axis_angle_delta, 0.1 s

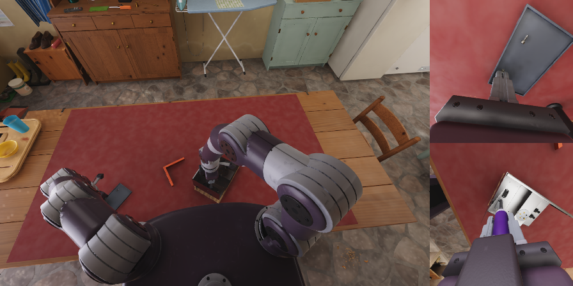R 331 -31 971, 0 0 -100, 100 4 0, 31. L 342 534 776, -7 3 -100, -41 -91 0, 2. Base. Camera 11 -7 1762, 53 -7 -84, -13 -99 0

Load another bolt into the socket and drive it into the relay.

right position: 0.0 0.0 0.3; gripper: 2.1
left position: 0.0 -0.1 0.2; rotation: -0.12 0.12 -0.99 0.5; gripper: 0.0
base: 0.0 0.0 0.0
